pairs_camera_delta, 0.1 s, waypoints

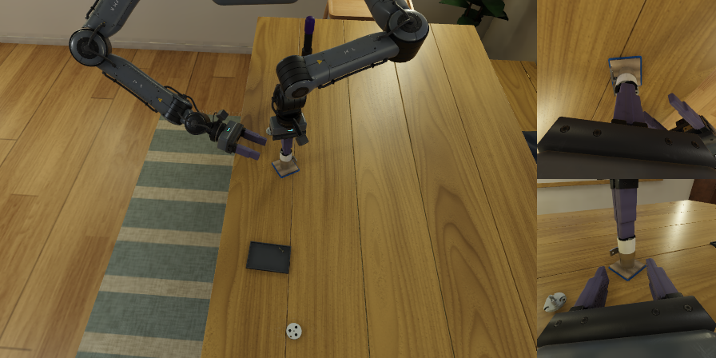R -29 -97 1123, 93 37 -2, -29 69 -66, 60. L 54 -92 1080, 0 57 82, -98 16 -12, 0. Base. Camera 918, 0 -58 -81

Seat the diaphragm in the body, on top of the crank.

R: position x=+0 y=+0 z=-1 rotation rx=+0.2 ry=+0.1 rz=+0.1 | L: position x=+3 y=+6 z=+0 rotation rx=-0.5 ry=-0.2 rz=-1.1 | base forward=+0 left=+0 turn_left=-0.1
